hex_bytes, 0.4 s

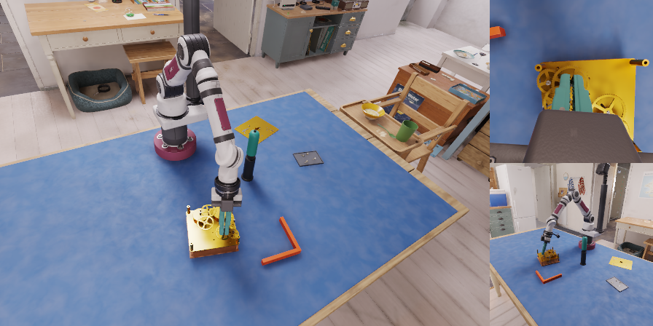R 18 723 446, 2 96 -29, -100 -1 -9, 3. Camera 812, 8 70 71, 99 -11 0

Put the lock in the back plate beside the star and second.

7F77F77FE7BC85D861ED8
